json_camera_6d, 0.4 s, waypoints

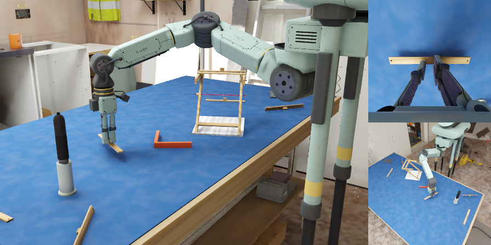R -258 48 1360, 1 95 32, 51 27 -82, 17. Base. Camera 529, -1 -95 -32
{"arm": {"position": [-0.258, 0.048, 1.360], "rotation": [0.861, -0.170, 0.480, 0.509, 0.267, -0.818], "gripper": 0.017}, "base": [0.000, 0.000, 0.000]}

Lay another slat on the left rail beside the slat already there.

{"arm": {"position": [-0.166, -0.076, 1.402], "rotation": [0.744, -0.221, 0.630, 0.668, 0.221, -0.711], "gripper": 0.011}, "base": [0.000, 0.000, 0.000]}
